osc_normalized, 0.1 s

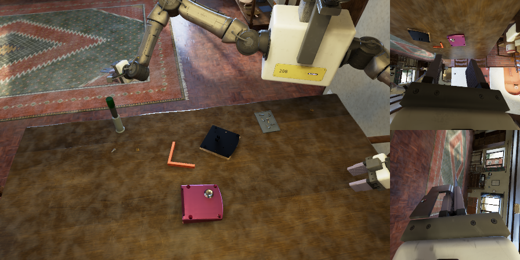R 143 -843 301, -31 -88 -37, -17 -33 93, 3. L 565 157 333, 0 -64 -77, 99 -11 9, 52. Base. Camera 1067 -265 1095, -62 -13 -77, -18 98 -1

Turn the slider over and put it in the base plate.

[0.000, 0.000, 0.000, 0.000, 0.000, 0.000, 0.99, 0.000, 0.000, 0.000, 0.000, 0.000, 0.000, -0.10, -0.155, -0.052, -0.065]
